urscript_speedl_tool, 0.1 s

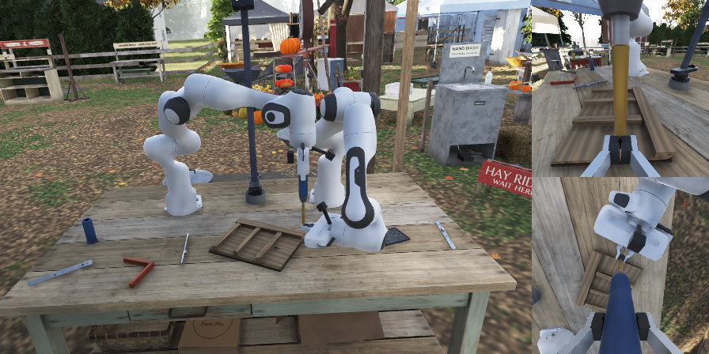R 104 466 1152, 0 100 0, -8 0 -100, 32. L 112 674 1146, -87 5 49, 49 0 87, 2. Camera 798, -2 38 93, 100 5 0

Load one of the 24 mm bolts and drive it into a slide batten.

speedl(in_tool([-0.002, 0.000, 0.011, 0.00, 0.00, 0.00]), a=5) # right
rq_move(254) # right
speedl(in_tool([0.000, 0.000, 0.000, 0.00, 0.00, 0.00]), a=5) # left
rq_move(255) # left
